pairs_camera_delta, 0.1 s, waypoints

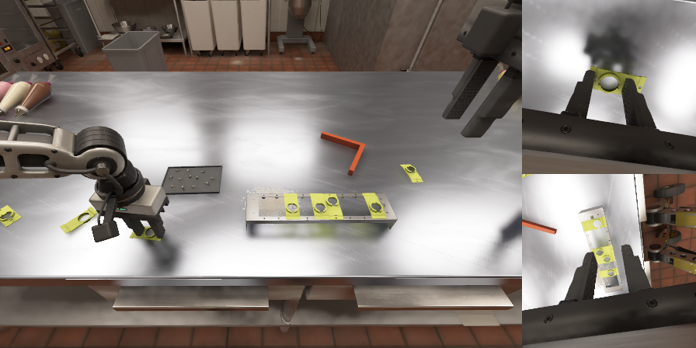R 257 -70 290, 0 71 71, 0 71 -71, 31. L -232 117 481, -1 71 71, -99 -8 7, 35. Base. Head 0 45. Camera 438, 0 -71 -71

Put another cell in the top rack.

R: position x=+0 y=+0 z=+1 rotation rx=+0.1 ry=+0.2 rz=-0.2 | L: position x=+0 y=+1 z=+1 rotation rx=+0.1 ry=-0.4 rz=-0.5 grip=-5 | base forward=+0 left=+0 turn_left=+0.0 | head pan=-0.2 tilt=-0.7
